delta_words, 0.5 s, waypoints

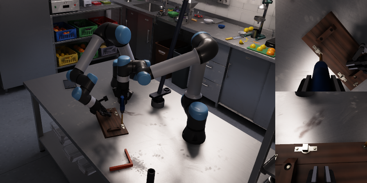R -145 1091 1574, 68 69 22, 31 0 -95, 10. L -46 930 1499, 0 100 1, -93 0 37, 32. Camera 1892, 3 50 87, 100 -5 0

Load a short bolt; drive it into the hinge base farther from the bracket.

R right 0 tipaway 0 L down 2 close 10
